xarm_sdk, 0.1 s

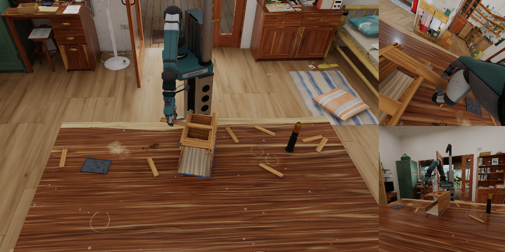R 339 602 270, -13 11 -98, 64 77 0, 13, tips 17 26 106, 18 63 108, 6 45 63. Base. Camera 734 1618 1282, -31 -65 -69, -91 42 1
arm.set_servo_cartesian([338.8, 601.9, 269.7, 179.8, -10.0, 140.3])
arm.set_gripper_position(115)
arm.move_thumb(17.1, 25.7, 106.3)
arm.move_index(17.8, 62.6, 107.7)
arm.move_middle(6.3, 44.8, 62.9)
base.move(0.0, 0.0, 0.0)

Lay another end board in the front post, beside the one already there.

arm.set_servo_cartesian([302.7, 634.5, 267.5, 179.7, -11.5, 142.8])
arm.set_gripper_position(0)
arm.move_thumb(16.4, 27.9, 104.4)
arm.move_index(18.7, 56.0, 104.8)
arm.move_middle(6.3, 44.8, 62.8)
